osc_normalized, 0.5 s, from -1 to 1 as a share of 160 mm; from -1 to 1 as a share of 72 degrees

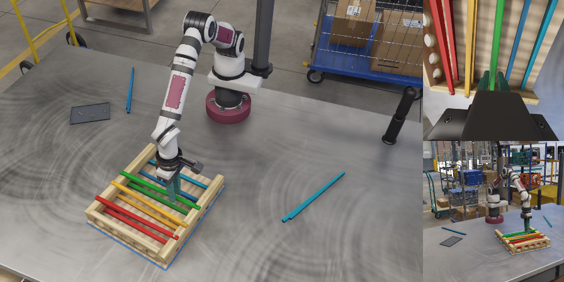R 475 4 830, 4 2 -100, -99 12 -4, 19. Camera 1027 354 1741, -63 -26 -73, -36 93 -2

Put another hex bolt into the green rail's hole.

[-0.011, -0.164, 0.176, -0.004, -0.003, 0.090, 0.44]
